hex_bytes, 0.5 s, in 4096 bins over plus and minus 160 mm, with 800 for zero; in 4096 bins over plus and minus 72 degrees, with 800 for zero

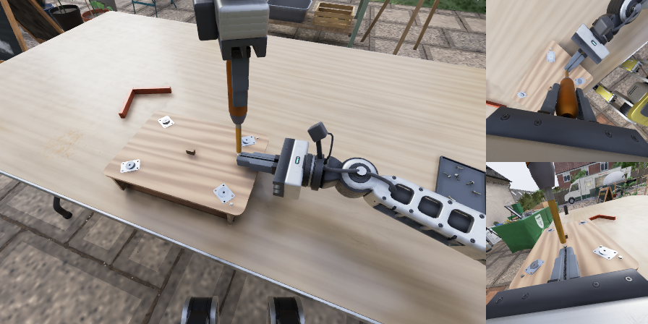R 2 349 280, -94 12 31, 31 0 95, 2. L -8 188 282, 0 100 0, 17 0 -99, 30. Base. Head 0 52. Camera 435, 0 79 62, 100 0 0

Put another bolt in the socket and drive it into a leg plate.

800800800800800800FFF8107F1881800800800FEF800800800800800
